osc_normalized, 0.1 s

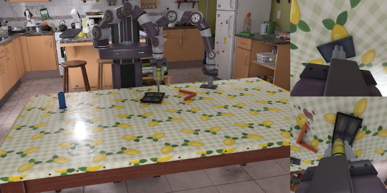R 409 133 149, 0 0 -100, 0 -100 0, 37. L 246 555 15, 0 0 -100, 91 41 0, 2. Base. Camera 2035 -252 602, -93 17 -33, 19 98 -3

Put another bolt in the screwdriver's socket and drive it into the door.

[-0.003, -0.002, -0.001, 0.000, 0.000, 0.000, 0.43, 0.000, 0.000, 0.000, 0.000, 0.000, 0.000, 0.99, 0.000, 0.000, 0.000]
